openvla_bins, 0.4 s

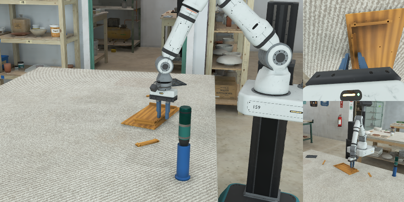R 50 63 1649, -1 95 30, -91 -13 39, 26. Base. Camera 1335, 1 -95 -30

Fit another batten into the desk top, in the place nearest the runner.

128 129 129 128 128 128 60 128 128 128
